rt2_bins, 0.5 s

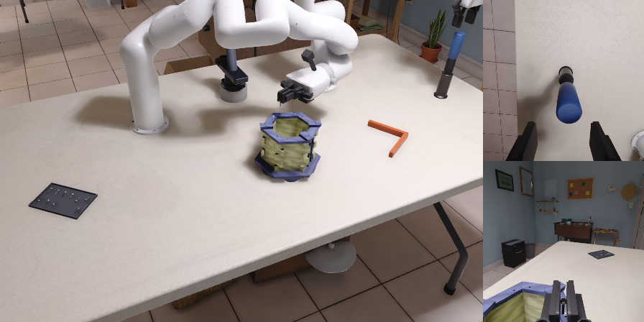R 362 3 951, 34 -94 1, -94 -34 2, 6. L 305 697 1045, 0 0 -100, 10 -99 0, 56. Camera 1307 -566 1572, -72 33 -62, 42 91 0

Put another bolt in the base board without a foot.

0 127 130 112 126 126 128 255 128 128 128 128 128 128 96
